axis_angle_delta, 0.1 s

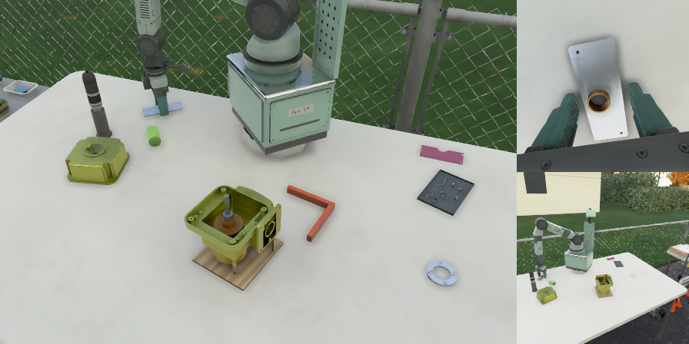R 269 -301 16, 0 0 -100, 7 100 0, 62. Camera 514 995 810, -32 -69 -65, -91 42 0

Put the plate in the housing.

position: 0.0 0.0 -0.3
